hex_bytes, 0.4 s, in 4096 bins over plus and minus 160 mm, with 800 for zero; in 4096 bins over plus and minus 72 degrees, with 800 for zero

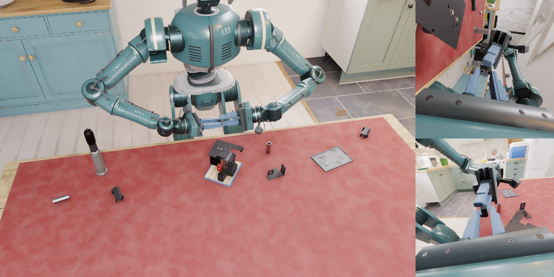R 24 860 1028, 95 15 27, 29 -13 -95, 21. L 48 858 1041, -99 15 -6, -16 -98 9, 22. Base. Camera 1029, -1 68 74, 100 1 0

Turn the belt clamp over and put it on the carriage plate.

8008047B3800800800CD3800800800800800800FFF800800800
